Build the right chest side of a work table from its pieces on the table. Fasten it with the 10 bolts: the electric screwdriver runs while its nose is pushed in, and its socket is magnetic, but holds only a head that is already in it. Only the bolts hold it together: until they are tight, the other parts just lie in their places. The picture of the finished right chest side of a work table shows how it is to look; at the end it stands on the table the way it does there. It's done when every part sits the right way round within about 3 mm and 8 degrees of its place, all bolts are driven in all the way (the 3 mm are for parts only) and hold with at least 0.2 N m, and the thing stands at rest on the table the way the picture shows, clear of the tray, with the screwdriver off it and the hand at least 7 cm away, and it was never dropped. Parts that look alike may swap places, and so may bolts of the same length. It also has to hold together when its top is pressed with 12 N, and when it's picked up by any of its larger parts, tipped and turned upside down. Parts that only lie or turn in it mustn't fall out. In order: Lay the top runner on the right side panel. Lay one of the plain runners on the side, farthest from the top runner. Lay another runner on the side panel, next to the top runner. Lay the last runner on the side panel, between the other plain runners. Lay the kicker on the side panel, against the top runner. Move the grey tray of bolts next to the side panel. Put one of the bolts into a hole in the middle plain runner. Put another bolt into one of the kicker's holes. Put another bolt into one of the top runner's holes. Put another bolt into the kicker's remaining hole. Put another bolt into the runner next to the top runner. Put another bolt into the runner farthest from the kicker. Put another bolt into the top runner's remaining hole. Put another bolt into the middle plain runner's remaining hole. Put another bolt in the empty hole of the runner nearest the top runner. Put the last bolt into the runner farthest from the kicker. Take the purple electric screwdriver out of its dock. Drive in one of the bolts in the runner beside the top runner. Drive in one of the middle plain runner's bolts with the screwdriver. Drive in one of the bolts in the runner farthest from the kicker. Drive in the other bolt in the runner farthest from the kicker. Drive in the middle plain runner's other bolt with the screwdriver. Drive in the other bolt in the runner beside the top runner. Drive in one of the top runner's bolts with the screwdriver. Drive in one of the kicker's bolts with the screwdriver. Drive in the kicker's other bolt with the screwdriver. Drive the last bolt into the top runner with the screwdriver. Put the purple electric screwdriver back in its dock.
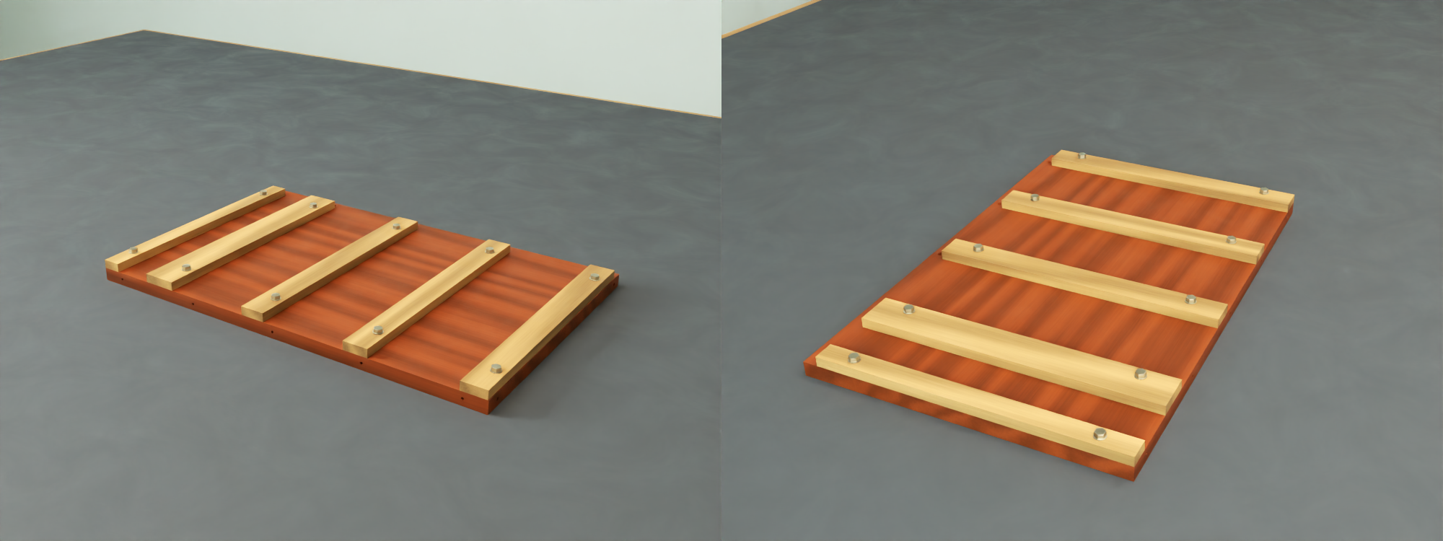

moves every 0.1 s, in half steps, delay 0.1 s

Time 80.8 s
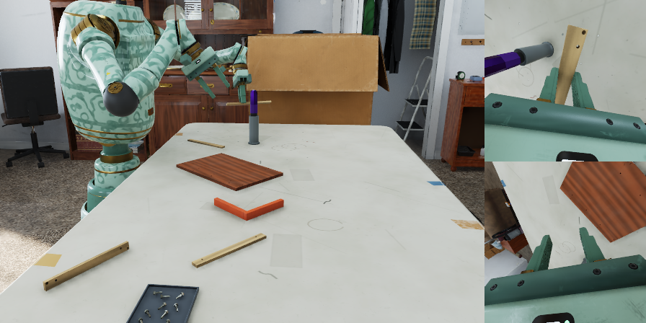C518 R488552583561579505421561496046e421551533 L502580698510592461481540590023e445541768

R514476540508452467500 L469452435463512493500
R508478542511454469500 L468450433463510493500e486522497
R502476542514454471500 L471450434464510495500
R498474544518452471500e473542539 L472450436462510496500
R494474543522452474500 L470450437462510496500
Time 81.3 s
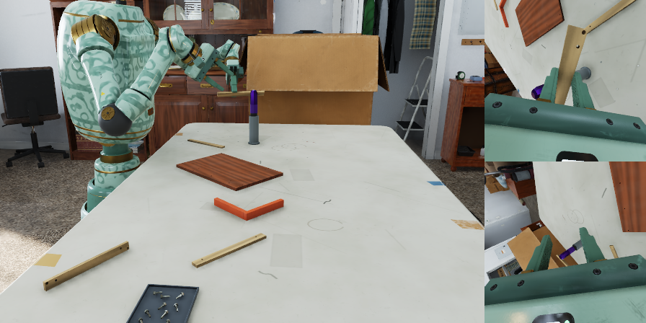C518 R492545594570558541449581472046e413566543 L494567681509573432492568572023e442545768

R488474544523454476500e485530536 L468450437462510498500
R483474544523454478500 L468448437464512497500
R481474542524452479500e500518532 L468446437462512498500
R478474541527452482500 L468448437463510500500e497546460
R475474540528452484500 L469450439463510500500
